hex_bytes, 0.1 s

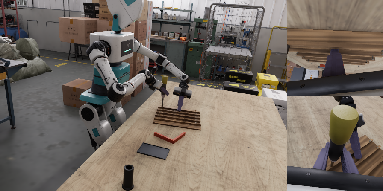R 192 552 1580, 61 61 51, 64 -1 -77, 30. L 293 652 1521, -19 67 -72, 98 18 -10, 0. Base. Camera 678, 2 35 94, 100 -7 0

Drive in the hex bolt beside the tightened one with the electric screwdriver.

82B8017DF800800800FFF800800800800800800FFF800800800
